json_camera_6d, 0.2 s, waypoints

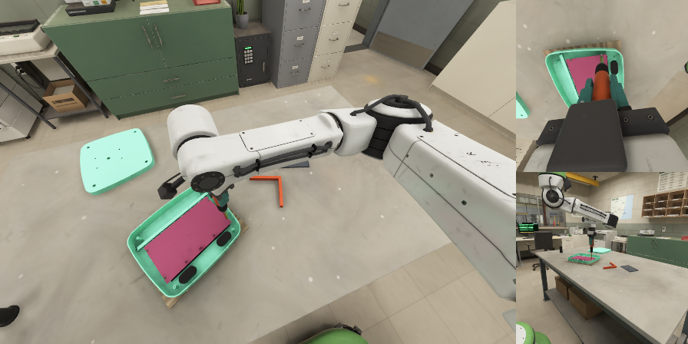R -106 66 473, -1 57 82, 77 53 -36, 30. Base. Head -20 56. Camera 1396, 0 -56 -83
{"arm": {"position": [-0.106, 0.066, 0.473], "rotation": [0.640, -0.629, 0.441, 0.768, 0.530, -0.359], "gripper": 0.030}, "base": [0.000, 0.000, 0.000], "head": [-0.347, 0.979]}

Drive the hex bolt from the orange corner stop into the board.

{"arm": {"position": [-0.106, 0.066, 0.473], "rotation": [0.640, -0.630, 0.441, 0.768, 0.530, -0.358], "gripper": 0.000}, "base": [0.000, 0.000, 0.000], "head": [-0.346, 0.979]}
